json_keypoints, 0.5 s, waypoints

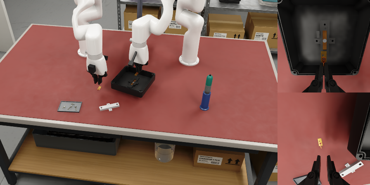R 440 -158 846, -1 0 -100, 26 97 0, 15. L 326 49 862, 1 -1 -100, -30 -95 1, 4. Camera 1718 254 1869, -76 -11 -64, -15 99 0
{"right": {"points": [440.7, -157.8, 965.9, 435.5, -174.7, 845.9, 444.7, -140.6, 845.9]}, "left": {"points": [324.3, 50.4, 982.4, 322.1, 37.9, 862.5, 329.2, 60.3, 862.3]}}

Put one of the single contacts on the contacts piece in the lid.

{"right": {"points": [444.2, -166.5, 949.8, 441.4, -183.9, 829.8, 445.4, -148.8, 829.8]}, "left": {"points": [322.8, 48.0, 962.1, 321.5, 36.5, 842.2, 327.5, 55.6, 842.0]}}
